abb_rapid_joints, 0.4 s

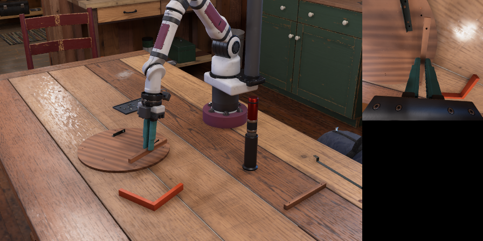R joints -18 36 113 -2 24 -14, 393 137 815, 17 8 -98, -38 92 1, 10. Camera 964 1347 1509, -45 -79 -41, -86 50 -2
MoveAbsJ [-18.4,35.6,112.8,-2.3,24.1,-13.7], vmax, fine, tool0;
g_MoveTo 10.0;

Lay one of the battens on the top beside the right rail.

MoveAbsJ [-17.0,37.3,116.1,0.7,18.7,-17.9], vmax, fine, tool0;
g_MoveTo 0.0;
